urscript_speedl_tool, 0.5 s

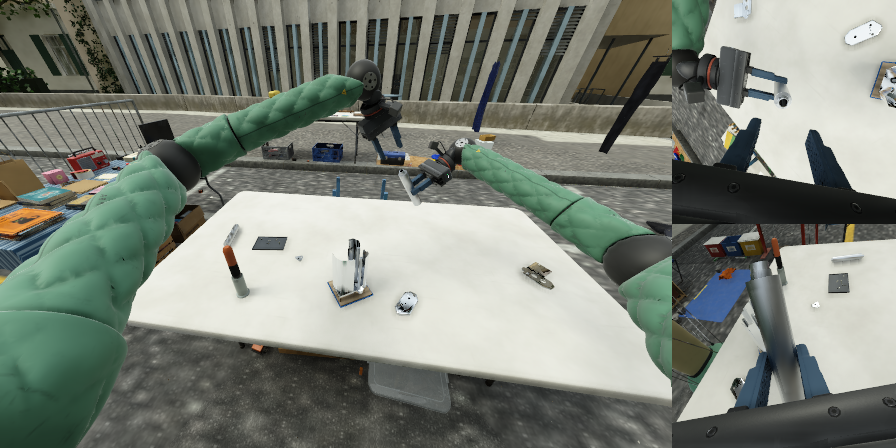R 265 345 720, -79 56 -24, -29 0 96, 29. L 168 201 701, 48 86 15, -82 50 -27, 51. Base. Camera 691, 0 56 83, 100 0 0

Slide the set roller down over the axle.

speedl(in_tool([0.041, 0.015, 0.013, 0.00, 0.11, 0.00]), a=5) # right
rq_move(255) # right
speedl(in_tool([0.001, 0.000, 0.000, 0.00, 0.00, 0.00]), a=5) # left
rq_move(136) # left
set_base([0.000, 0.000, 0.000])
